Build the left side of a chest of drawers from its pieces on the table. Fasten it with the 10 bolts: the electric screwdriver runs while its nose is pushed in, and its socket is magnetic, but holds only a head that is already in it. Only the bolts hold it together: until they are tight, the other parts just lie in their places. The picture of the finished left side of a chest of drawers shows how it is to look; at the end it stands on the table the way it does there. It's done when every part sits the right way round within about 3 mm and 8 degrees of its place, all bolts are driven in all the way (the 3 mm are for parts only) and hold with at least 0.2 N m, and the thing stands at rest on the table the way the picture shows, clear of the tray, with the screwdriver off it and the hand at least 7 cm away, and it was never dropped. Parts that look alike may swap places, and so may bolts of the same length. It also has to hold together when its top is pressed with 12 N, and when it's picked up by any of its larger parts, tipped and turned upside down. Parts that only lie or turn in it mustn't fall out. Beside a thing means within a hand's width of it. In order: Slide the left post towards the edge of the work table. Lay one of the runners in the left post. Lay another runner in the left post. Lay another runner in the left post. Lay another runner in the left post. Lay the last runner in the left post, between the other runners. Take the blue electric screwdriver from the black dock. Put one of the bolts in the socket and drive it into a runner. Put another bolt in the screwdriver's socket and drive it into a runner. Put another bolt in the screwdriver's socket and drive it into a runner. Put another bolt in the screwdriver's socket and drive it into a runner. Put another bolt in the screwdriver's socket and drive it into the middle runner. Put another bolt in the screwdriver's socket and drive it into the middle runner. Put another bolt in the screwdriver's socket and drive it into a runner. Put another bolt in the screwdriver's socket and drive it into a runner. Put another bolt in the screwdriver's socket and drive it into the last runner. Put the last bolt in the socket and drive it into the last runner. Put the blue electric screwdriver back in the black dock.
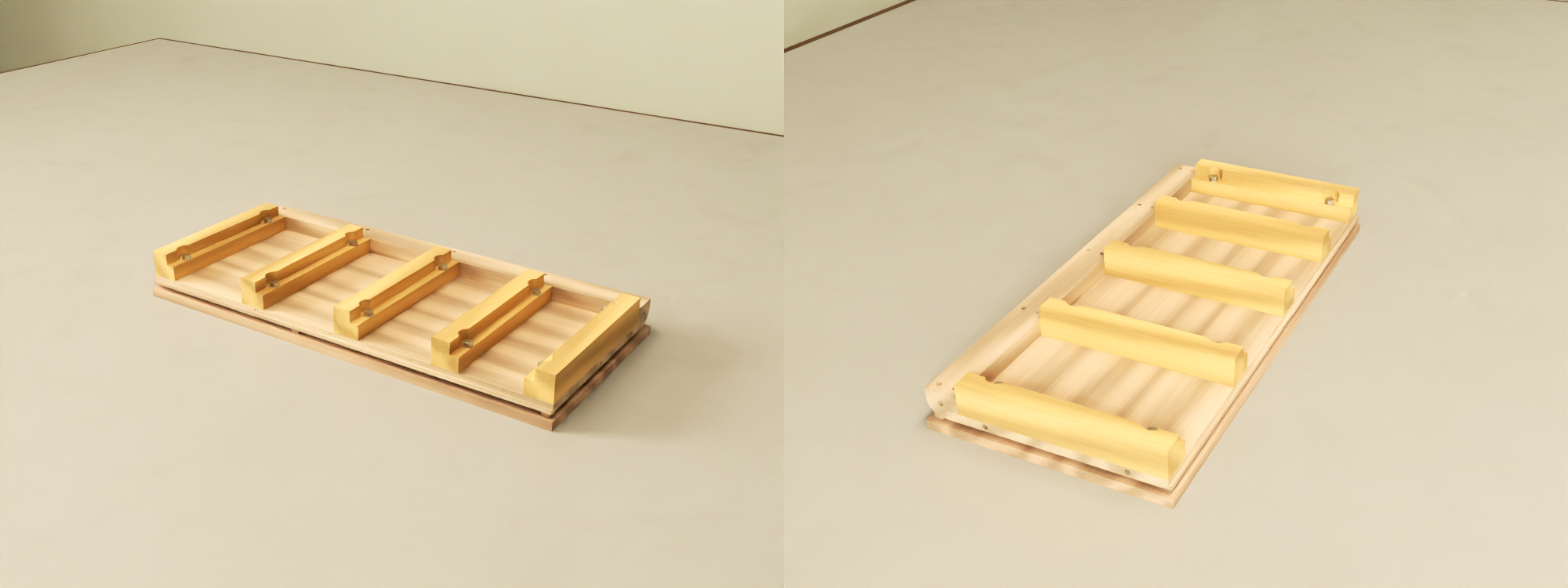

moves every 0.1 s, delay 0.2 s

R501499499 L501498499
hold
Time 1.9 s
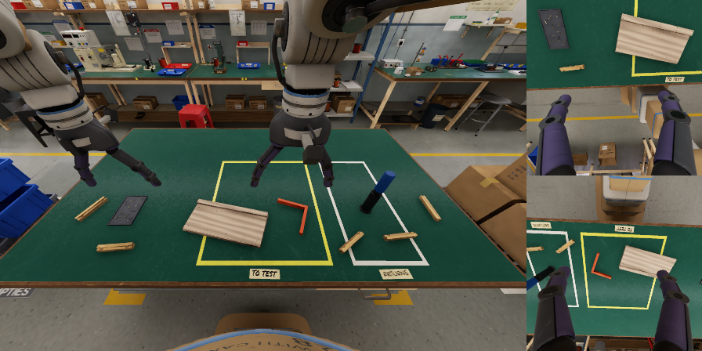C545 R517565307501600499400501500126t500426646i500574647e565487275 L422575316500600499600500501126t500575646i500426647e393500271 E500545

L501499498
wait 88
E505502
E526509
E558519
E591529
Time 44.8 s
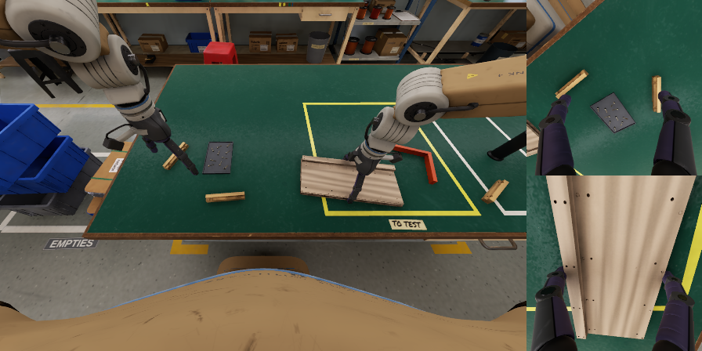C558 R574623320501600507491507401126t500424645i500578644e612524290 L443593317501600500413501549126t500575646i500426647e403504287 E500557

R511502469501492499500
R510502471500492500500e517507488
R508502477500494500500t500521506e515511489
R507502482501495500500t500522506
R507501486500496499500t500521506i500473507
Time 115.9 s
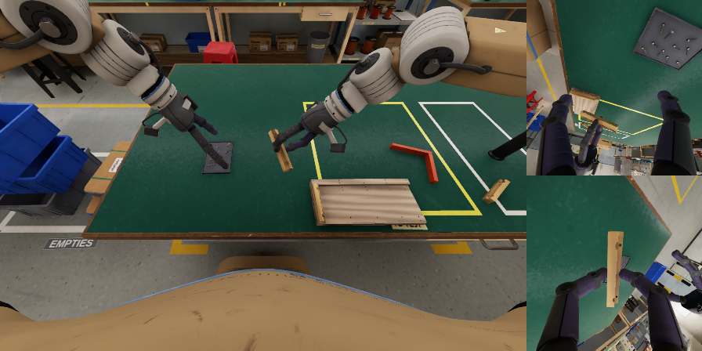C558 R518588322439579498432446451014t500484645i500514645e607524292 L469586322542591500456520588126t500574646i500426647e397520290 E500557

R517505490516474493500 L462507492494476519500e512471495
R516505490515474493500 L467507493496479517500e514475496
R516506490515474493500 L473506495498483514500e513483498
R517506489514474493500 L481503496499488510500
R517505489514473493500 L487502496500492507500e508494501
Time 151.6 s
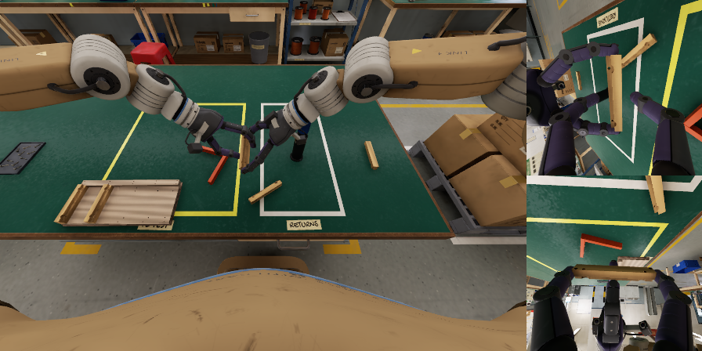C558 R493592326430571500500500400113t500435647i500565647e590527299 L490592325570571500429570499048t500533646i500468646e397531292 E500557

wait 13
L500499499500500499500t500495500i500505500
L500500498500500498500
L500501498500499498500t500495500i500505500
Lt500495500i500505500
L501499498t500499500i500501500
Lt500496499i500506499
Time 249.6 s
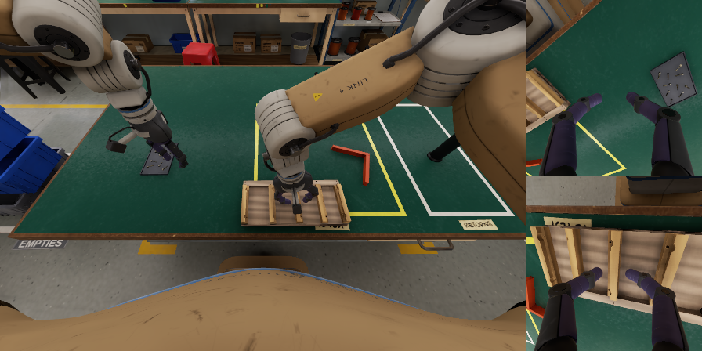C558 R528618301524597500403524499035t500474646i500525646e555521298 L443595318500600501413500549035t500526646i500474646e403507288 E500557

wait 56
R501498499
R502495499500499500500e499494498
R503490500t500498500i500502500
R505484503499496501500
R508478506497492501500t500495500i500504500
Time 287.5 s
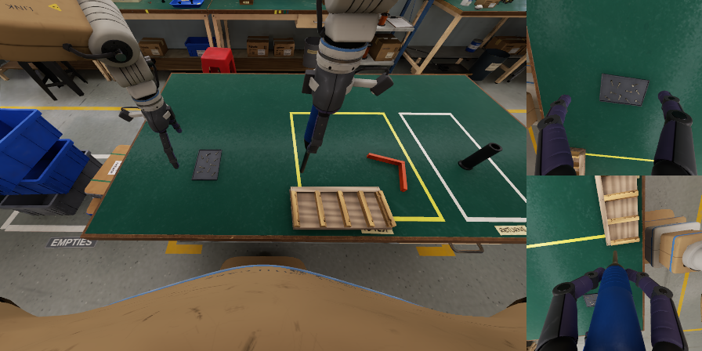C558 R529568313500600500482500402025t500480646i500522646e575487283 L435604340501600500480500598126t500574646i500426646e411513294 E500557

hold
B500501491
B500500475
B500500459
B500499450
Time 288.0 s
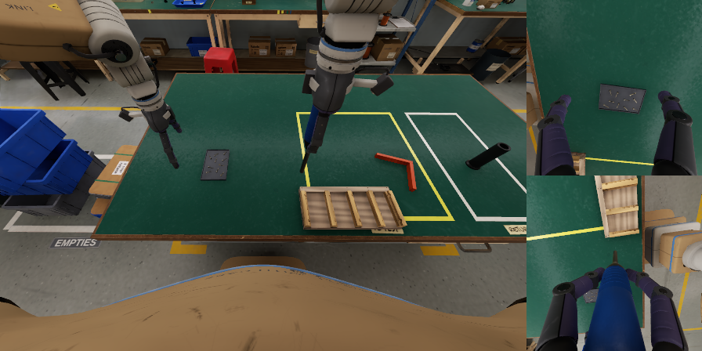C558 R529568313500600500482500402025t500480646i500522646e577487282 L435604340501600500480500598126t500574646i500426646e413513296 E500557

B500499451
B500500463
B500500481
hold
hold
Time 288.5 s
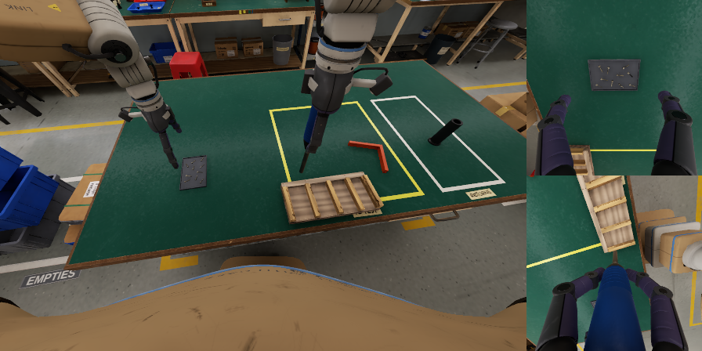C558 R528568313500600500482500402025t500480646i500522646e575487283 L435604340501600500480500598126t500574646i500426646e411513295 E500557

hold
hold
hold
hold
hold
hold
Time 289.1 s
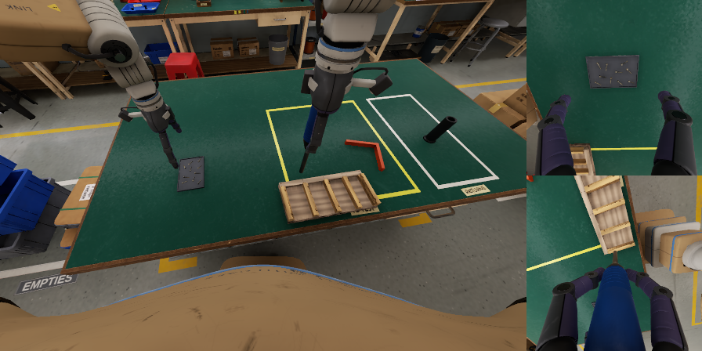C558 R529568313500600500482500402025t500480646i500522646e575487283 L435604340501600500480500598126t500574646i500426646e411513294 E500557

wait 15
R501500499e499507504 L501501499e501507502
R501507499e501520510 L501508499e498520504
R501516498e502533514 L500517498e496533505
R500522499e501539513 L500522498e496539505
R500522499e500538512 L500522498e497539505
R501518498e499530507 L500518498e499535504
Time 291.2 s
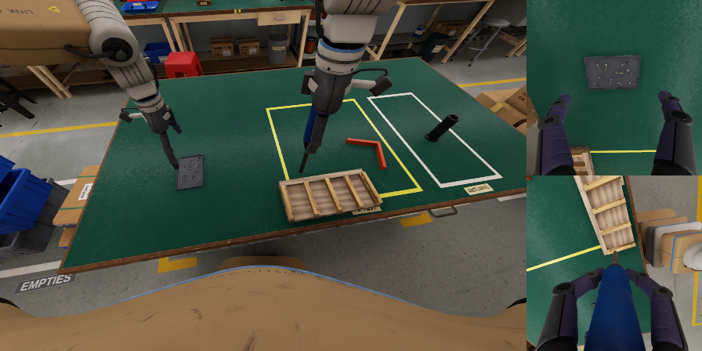C558 R529569313500600500482500402025t500480646i500522646e577494288 L435605339501600500480500598126t500574646i500426646e409520295 E500557

R501510498 L501510499e500526504
R501502498
L501499498
hold
hold
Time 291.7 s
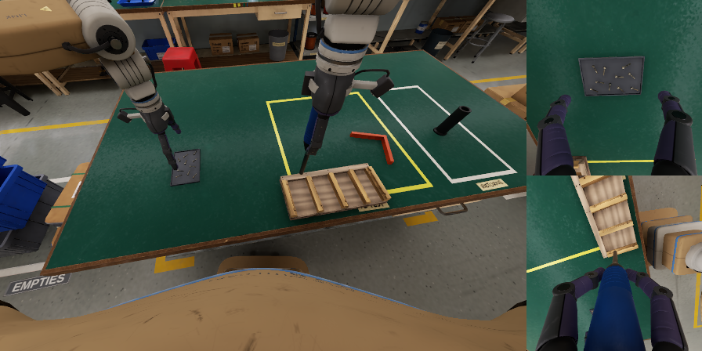C558 R528568312500600500482500402025t500480646i500522646e577495288 L435604338501600500480500598126t500574646i500426646e407523295 E500557

hold
hold
hold
hold
hold
hold
hold
hold
hold
hold
hold
hold
hold
hold
hold
hold
hold
hold
hold
hold
hold
hold
hold
hold
hold
hold
hold
hold
hold
hold
Rt500527488
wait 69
R500498498 L501499499500499500500t500491500i500511500
R498499498500500501500 L502502500500495500500t500487500i500513500
R494501497500500502500e497500499 L504506502500490500500t500488500i500512500
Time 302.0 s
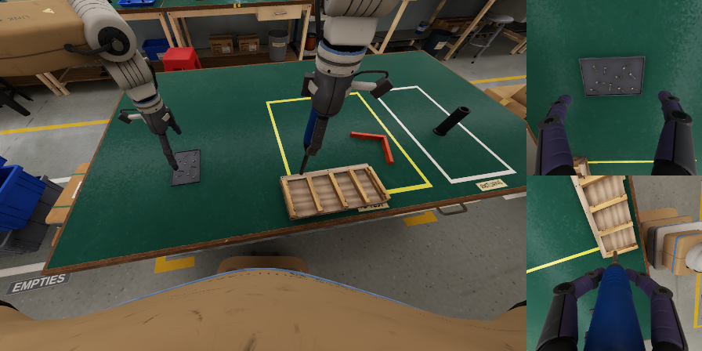C558 R528569312500600500482500402025t500480646i500522646e577495289 L435605339501600500480500598126t500572646i500428647e407523295 E500557

R489503496500500503500e496498497 L506512505501484500500t500492500i500512500e511505505
R484505494500500504500e494497498 L508516506501479500500t500494500i500512500e515503505
R479507493499500505500e493498500 L509518507501475500500t500495500i500512500e517506507
R475510492499500506500 L511520508501473500500t500494500i500512498
R472510492500500507500 L510519508501475500500t500493500i500512493
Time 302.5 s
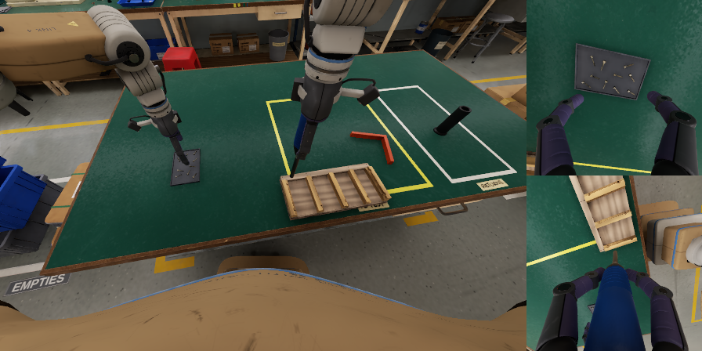C558 R521572310495600499482498402025t500480646i500522646e575494288 L438612342501600501449500586091t500556646i500449646e413525298 E500557

R472510493500500507500 L508516506501479500500t500492500i500513488
R476510494499500506500 L505510503501485500500t500492499i500513486
R481511494499500505500 L503505500501491500500t500492496i500511491
R486512495500500504500 L502501499501496500500t500492493i500510496
R492513497 Lt500491490i500509499
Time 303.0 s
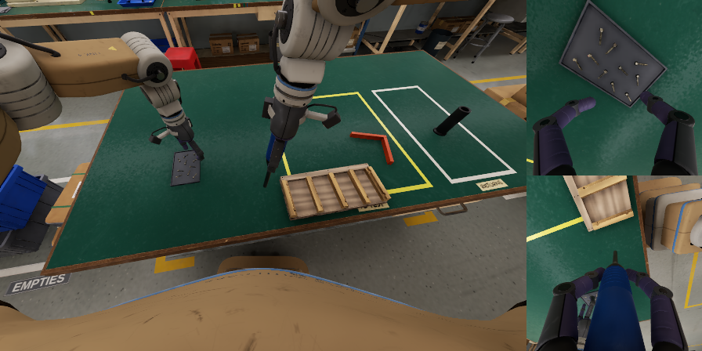C558 R507579307484599497483495402025t500480646i500522646e570500292 L442620345500600502423499564058t500544645i500470632e418532300 E500557

R497512498 Lt500488488i500513500
R500511499500500501500 Lt500490491i500512499
R500509499e500505502 Lt500492495i500506500
R500507498 Lt500495498i500505499
R501504498 Lt500495500
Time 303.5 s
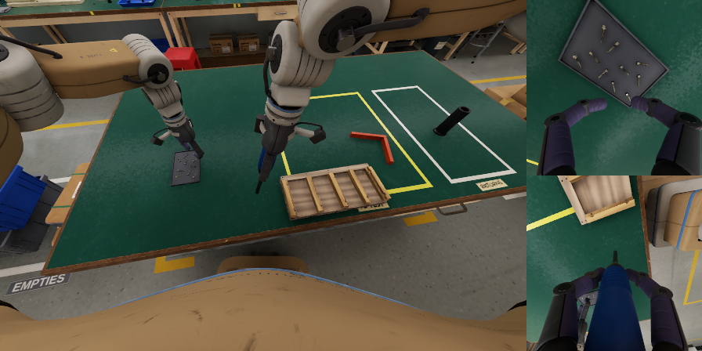C558 R504586306482598497483494402025t500480646i500522646e569504294 L442620345500600502422499563027t500529630i500485631e418532300 E500557

R501501499 Lt500493500i500502500
Lt500490500
Lt500496498i500506497
R501498498 Lt500492495i500514492
Lt500489493i500520487
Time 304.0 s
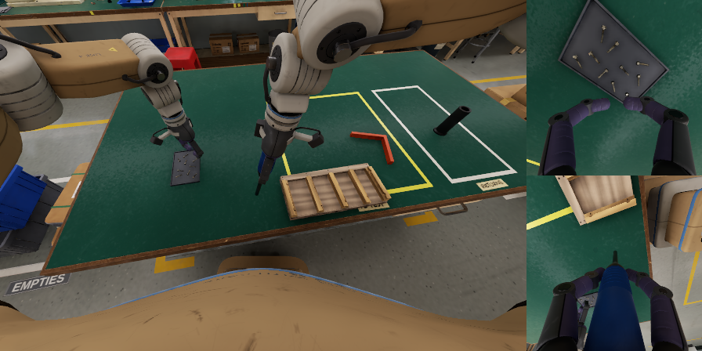C558 R504588306482598497483494402025t500480646i500522646e569505294 L442620345500600502422499563013t500518630i500488630e418532300 E500557

Lt500490496i500512493
Lt500501505i500488507
Lt500501504
Lt500502503
hold
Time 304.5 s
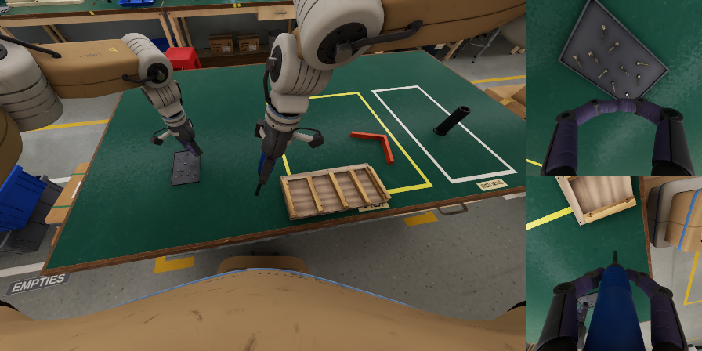C558 R504588306482598497483494402025t500480646i500522646e569505294 L442620345500600502422499563004t500513629i500492629e418532300 E500557

hold
hold
hold
hold
hold
hold
hold
hold
hold
hold
hold
hold
hold
hold
hold
hold
hold
hold
hold
hold
hold
hold
hold
Rt500527487
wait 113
L500500499500500499500
L499503498498500498500
L498508497496501497500
L497513495495502496500
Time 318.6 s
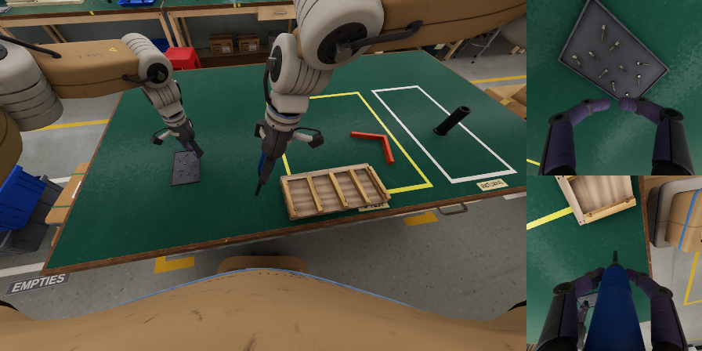C558 R504588306482598497483494402025t500480646i500522646e569505294 L442621345502600502422500563010t500514630i500487631e418533300 E500557

L498513495496501496500
L499512496497501497500
L500508497
L501504497
hold
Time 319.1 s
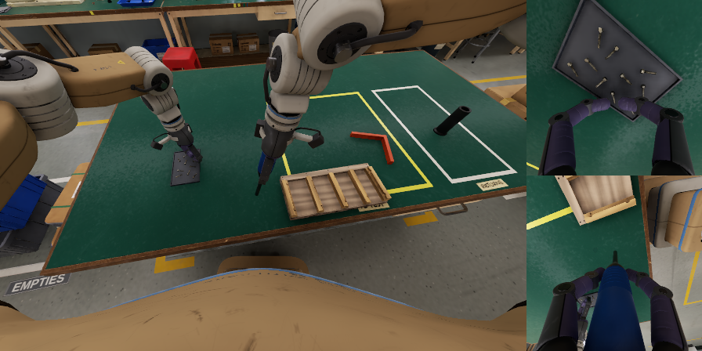C558 R504588306482598497483494402025t500480646i500522646e569505294 L441628344508600494424510565010t500514630i500487631e421538300 E500557

hold
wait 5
L500499498
L500500498
L501501497
L501502497
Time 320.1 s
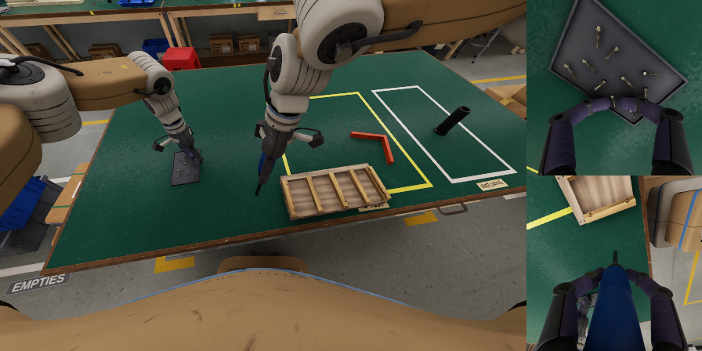C558 R504588306482598497483494402025t500480646i500522646e569505294 L441629344508600494424510565010t500513630i500487631e421539300 E500557

L501503497t500500501i500501500
Lt500498500i500504498
Lt500497499i500506497
Lt500497500
Li500503499
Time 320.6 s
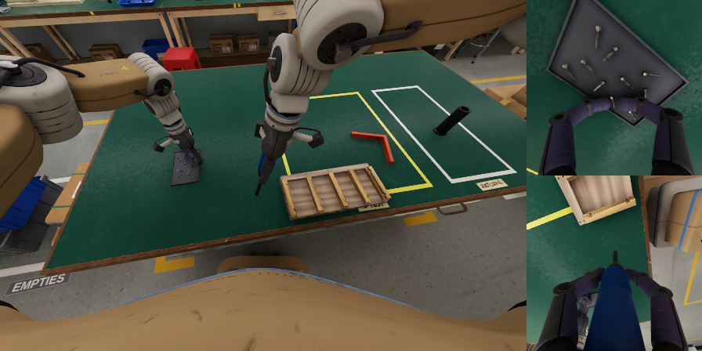C558 R504588306482598497483494402025t500480646i500522646e569505295 L441629344508600495424509564005t500511628i500489629e421539301 E500557

hold
L501498498t500499501i500501500
Li500502500
Lt500499501
Lt500499501
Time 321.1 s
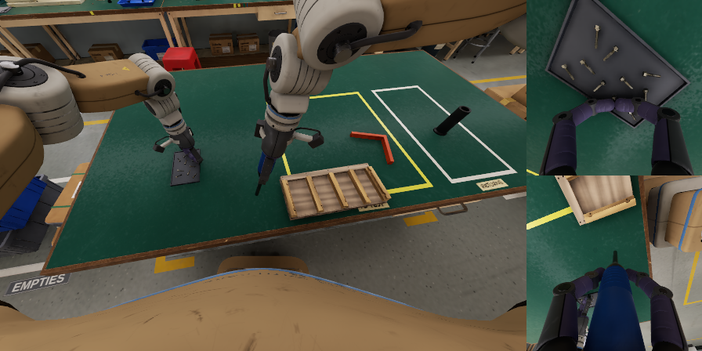C558 R504588306482598497483494402025t500480646i500522646e569505294 L441630344508600494424509565000t500508627i500493628e421539300 E500557

Li500503499
Lt500498500
hold
hold
hold
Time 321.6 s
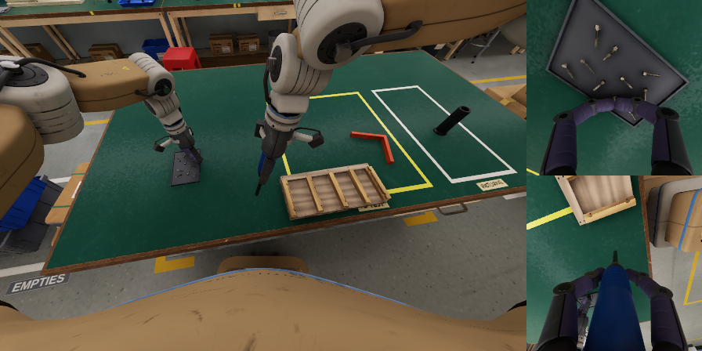C558 R504588306482598497483494402025t500480646i500522646e569505294 L441629344508600494424509565000t500508628i500493629e421539300 E500557

L500500497
L500501497
L501502497
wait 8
L501500497
L501498498
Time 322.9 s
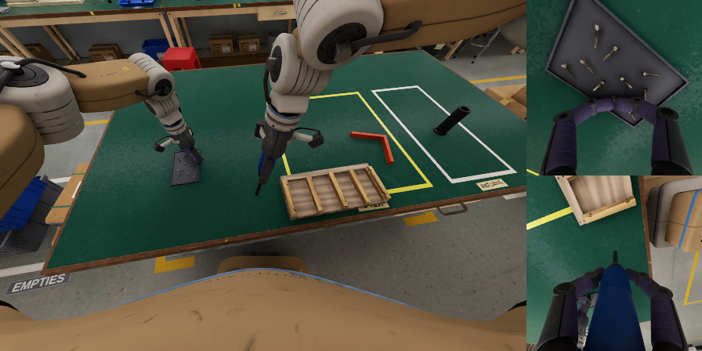C558 R504588306482598497483494402025t500480646i500522646e569505295 L441630344508600495424509564000t500507628i500493629e421539301 E500557

L501496498
L501494498i500504498
L500491497503500503500
L501489496506500507500
L501492497505500506500t500498499
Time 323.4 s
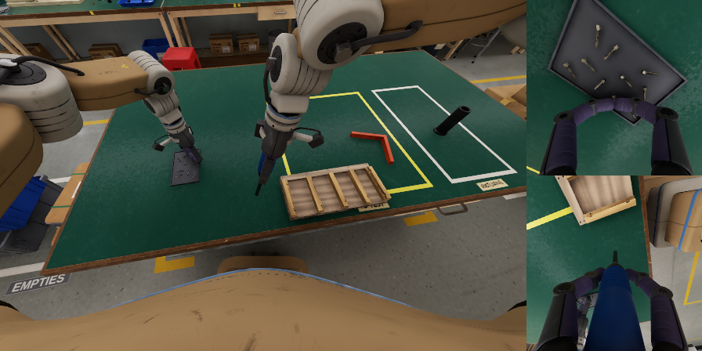C558 R504588306482598497483494402025t500480646i500522646e569505294 L441628344506600496424507565000t500507628i500493629e420538300 E500557

L501496498
hold
hold
L501498498
hold
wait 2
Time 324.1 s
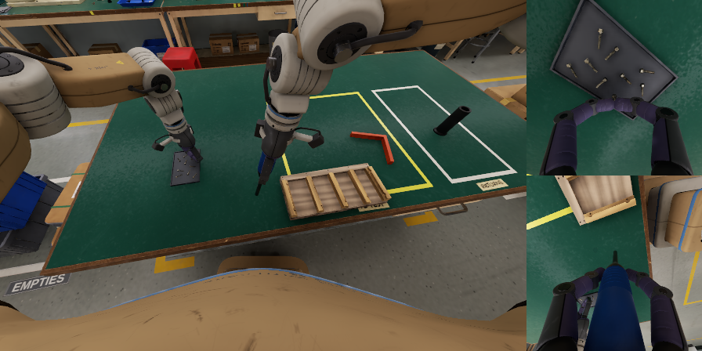C558 R504588306482598497483494402025t500480646i500522646e569505294 L441626344501600500424500565000t500507628i500493629e418536300 E500557

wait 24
R501498499 L501498497500498500500
L502497496500496500500
L503498494500493500500
R501498499 L505498491500490500500
L507498489500486500500e499497500
R501498500 L508498488500484501500
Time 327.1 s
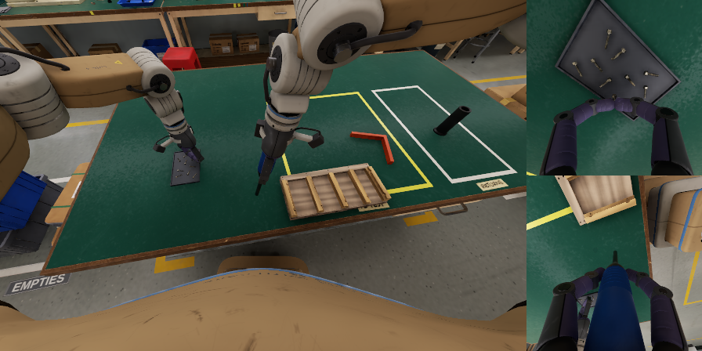C558 R504588306482598497483494402025t500480646i500522646e569505294 L442626342501600500418501557000t500507628i500493629e417536300 E500557

L508498487500483500500e499495500
L507498487500483500500
L507498487500483500500e499498500
L508498487500482500500
L508498487500482500500
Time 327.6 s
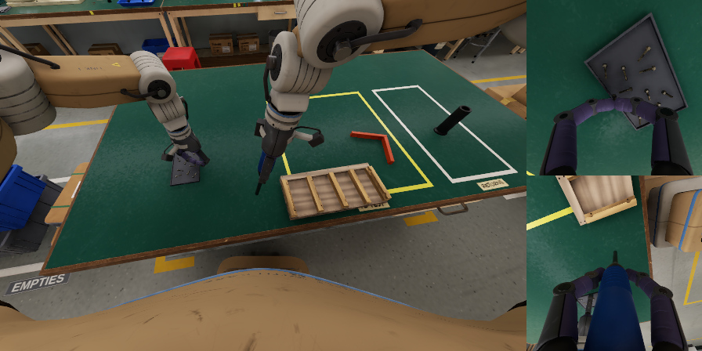C558 R504587307482598497483494402025t500480646i500522646e569505294 L446625336500600501404500528000t500507628i500493629e415533299 E500557

L507499487499483500500e501498500
Re500500501 L508499488499483500500
L508497488500483500500
L509497488500482500500e502498500
R501500498e500502501 L508501487499482500500
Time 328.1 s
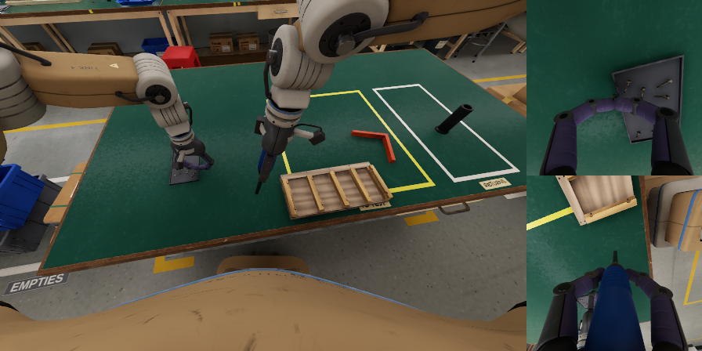C558 R504587307482598498483494402025t500480646i500522646e569505294 L451625330500600501400500495000t500507628i500493629e414532299 E500557

L507498488500483500500
L508497488501483500500
L507500487500483500500
L507497488500483499500e502499500
L507498488499483500500
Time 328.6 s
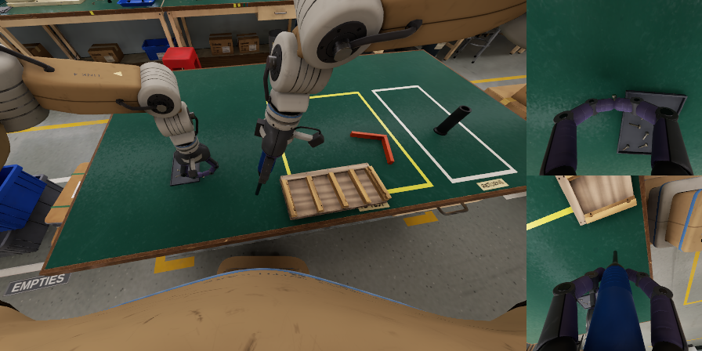C558 R504587307482598497483494402025t500480646i500522646e569505294 L455625324499600501407500463000t500507628i500493629e414532299 E500557

L508500488499483500500
L508500488500483500500e503501501
L508498488500482500500e505494501
L508497488500483500500
L508497488500483500500i500504499
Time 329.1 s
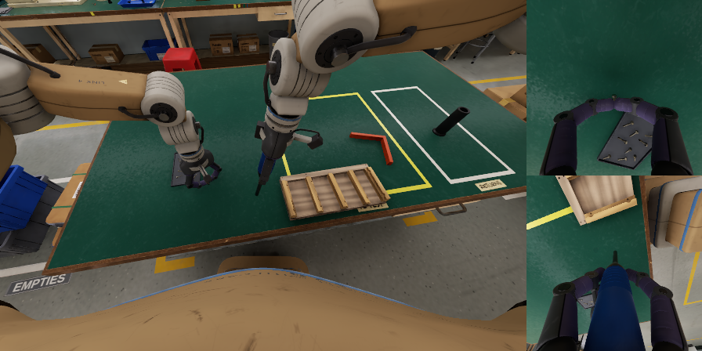C558 R504589307482598497483494402025t500480646i500522646e569506295 L459626318499600500425499434000t500507628i500493629e415532299 E500557

L507499487500483500500
L508499487500482500500t500497499
L508499488500482500500i500504498
L508498488500483500500
L508497488500483500500
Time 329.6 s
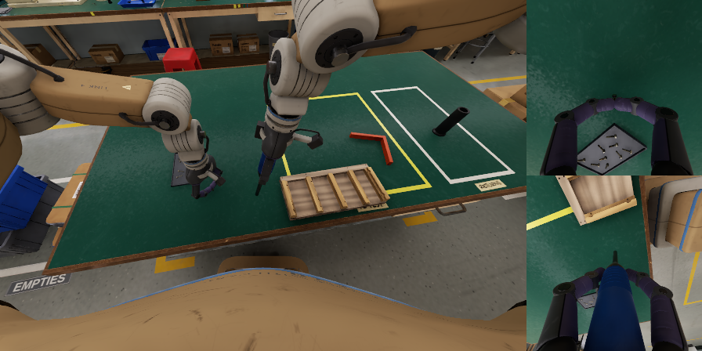C558 R504589307482598497483494402025t500480646i500522646e569506295 L463626312500600500450500413000t500507629i500494630e416534300 E500557

L509497489500484499500
L510498490500486496500
L509498493500489493500
L510499495501492490500
L510499496502494487500
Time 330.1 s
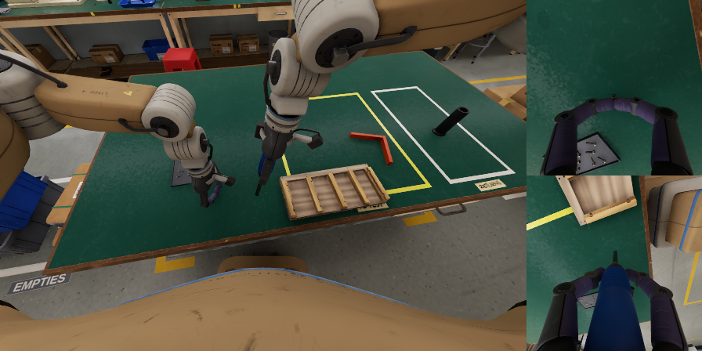C558 R504589307482598497483494402025t500480646i500522646e569506295 L468626308505600500476502403000t500507629i500494630e415537299 E500557

L511499497502495485500
L511500498501495485500
L511500498501495485500
L511500498502496484500
L511500498502496484500
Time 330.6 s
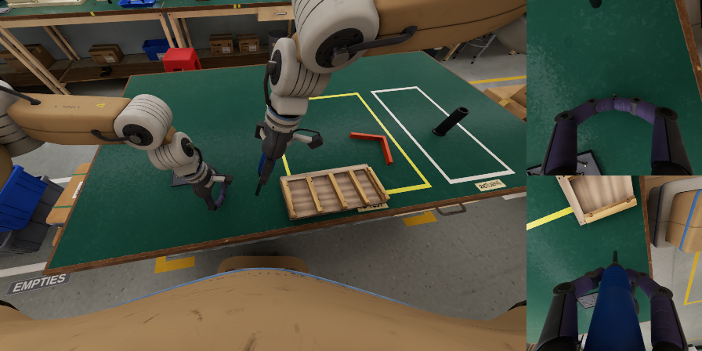C558 R504589307482598497483494402025t500480646i500522646e569506295 L474626307530595504488509401000t500507629i500494630e402544294 E500557

L512499498501496484500
L512499498500496484500
L511500498500496484500
L511500497500496484500
L512500497500497485500
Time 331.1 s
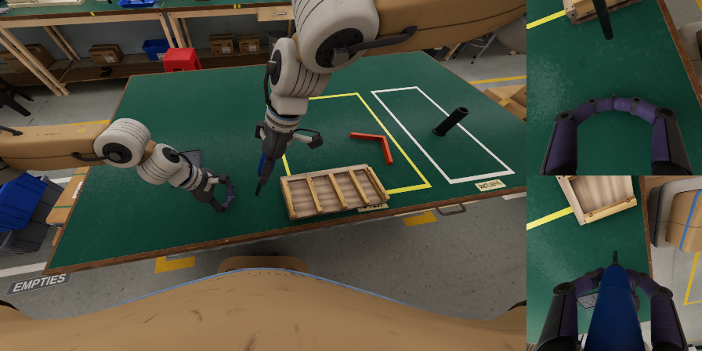C558 R504589307482598497483494402025t500480646i500522646e569506295 L481626306556582509499512401000t500507629i500494630e390553285 E500557

L512501498500497484500
L512502499500497484500e491518486
L512501498500497484500
L512501498499497484500
L512500498499497484500
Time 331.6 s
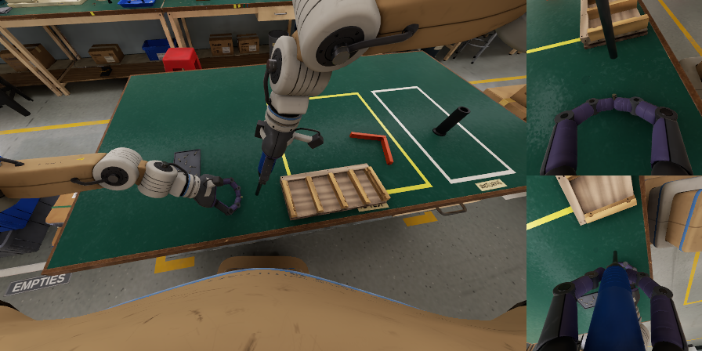C558 R504588307482598497483494402025t500480646i500522646e569505295 L488626306576563512508510401000t500507629i500494630e385562277 E500557

L512500497499497484500
L512500498499497484500t500497498i500505497
L512501498499498484500
L512501498499498485500
L512501498499498485500
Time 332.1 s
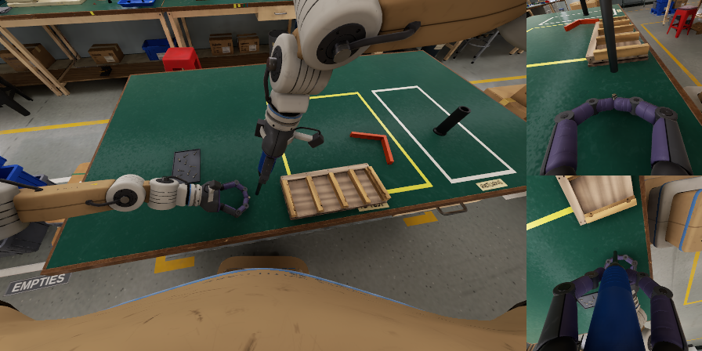C558 R504588307482598497483494402025t500480646i500522646e569505295 L494626306591539515515504401000t500507629i500494630e386573271 E500557

L510501498499499488500
L508501498499499491500
L507501499500499494500
L505502499
hold
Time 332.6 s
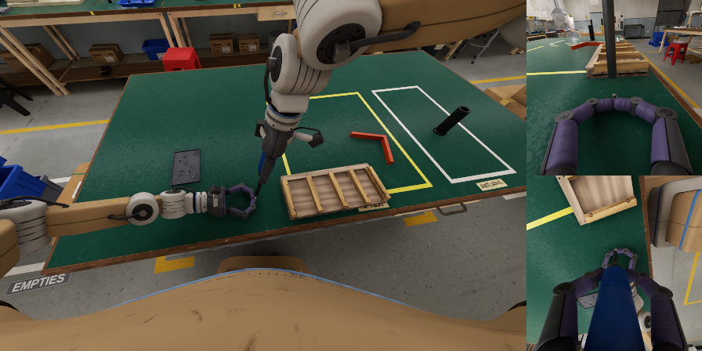C558 R504588307482598497483494402025t500480646i500522646e569505295 L499626305597520516517499401000t500507629i500494630e390581267 E500557

hold
L501500499i500504498
hold
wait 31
R503501498
R504504498
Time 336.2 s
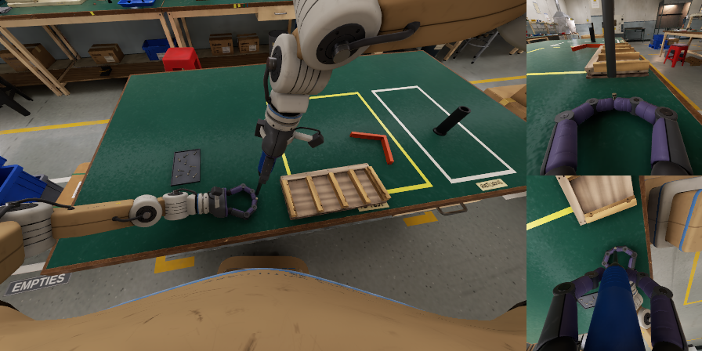C558 R504588307482598497483494402025t500480646i500522646e569505295 L499627305597520517517499401000t500507629i500494630e391582267 E500557

R502509498
R501511498
R500508499
R500504498 L501498499
hold
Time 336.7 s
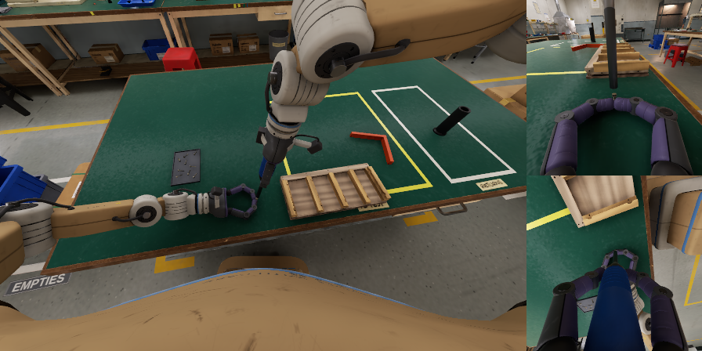C558 R504593307482598497483494402025t500480646i500522646e569508296 L499627305597520517517499401000t500507629i500494630e391582267 E500557

R501499498
R501499499
hold
R500499499
R500500499
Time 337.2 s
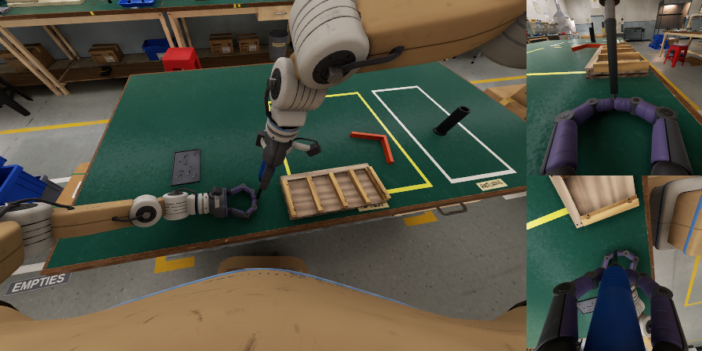C558 R504594307482598497483494402025t500480646i500522646e569509296 L499627305597520517517499401000t500507629i500494630e391581267 E500557

L501499499
R501500498
R501501498
R500502499
R500504499
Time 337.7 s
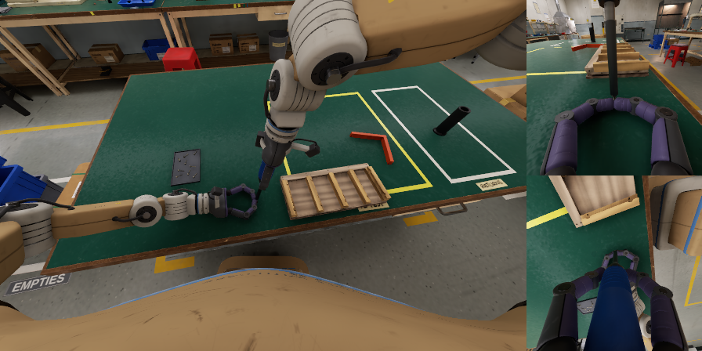C558 R504595306482598498483494402025t500480646i500522646e569510297 L499627305597520517517499401000t500507629i500494630e391582267 E500557

R500504499
R500504499
R500504498
hold
Ri500460478
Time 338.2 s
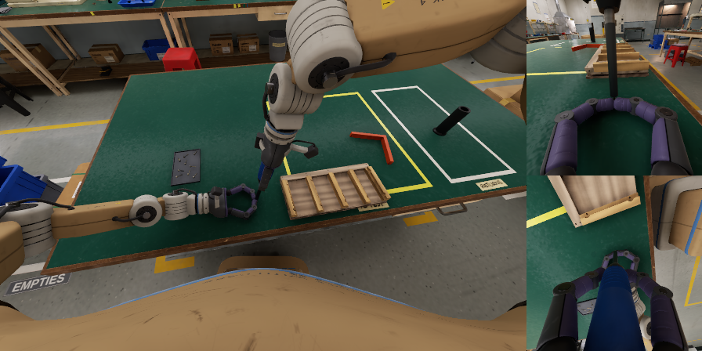C558 R504596307482598497483494402025t500480646i500522646e568511297 L499627305597520517517499401000t500507629i500494630e391582267 E500557

R501503499
R501502499
R502499499
R503495498
R503492498
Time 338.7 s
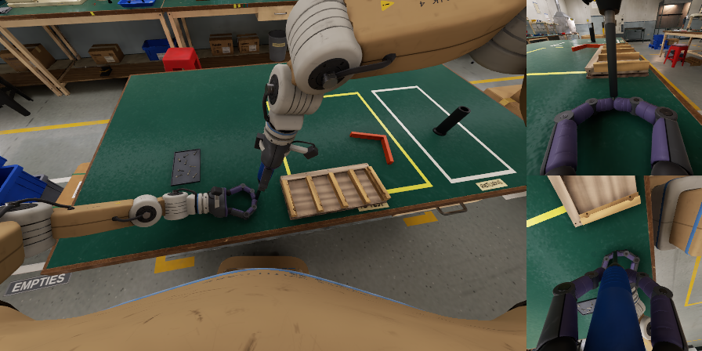C558 R504596307481598498483494402025t500480646i500522646e568510297 L499627306597520517517499401000t500507629i500493630e391582267 E500557

R502490499
R502487499 Li500505497
R503486499
R502485500
R500486500 Lt500498499i500504498
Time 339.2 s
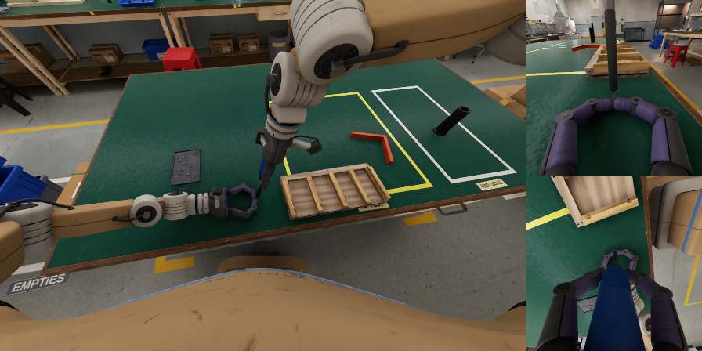C558 R505591306482598498483494402025t500480646i500522646e570507296 L499627305597520517517499401000t500506629i500494629e391581267 E500557

L501499499
R502501499
hold
hold
R501498498
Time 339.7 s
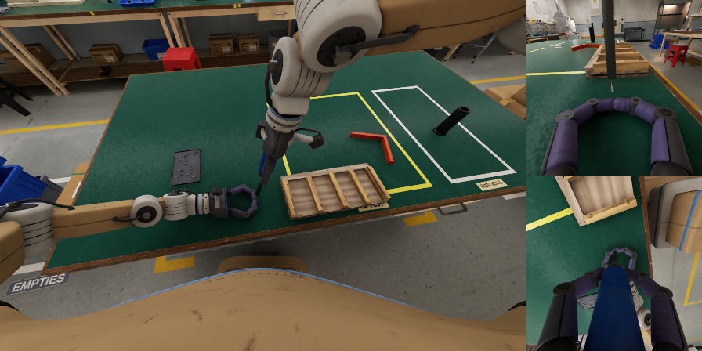C558 R505589307482598497483494402025t500480646i500522646e570506295 L499627305597520517517499401000t500506629i500495629e391582267 E500557

hold
hold
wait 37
R501496499 L500498499
R501493500 L500497499i500503498
R505489502500500499500 L500496499
